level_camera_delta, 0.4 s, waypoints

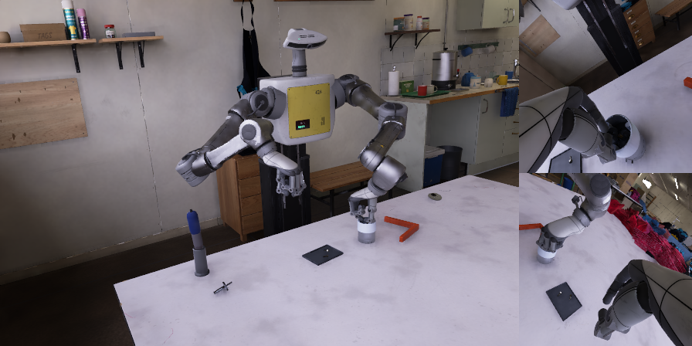R 67 444 1183, 0 100 0, 85 0 -53, 1, tips 18 38 122, 19 64 123, 7 47 80, -11 43 72. L 322 591 1274, 1 100 0, 65 -1 -76, 0, tips 18 -41 122, 19 -61 123, 7 -47 72, -11 -44 64. Base. Camera 1427, -2 29 96, 100 7 0

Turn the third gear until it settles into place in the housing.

R500500500500500500501t500500500i500500500m500500500r500500500 L500498500t500495499i501504498m500500500r500500500 B500500500
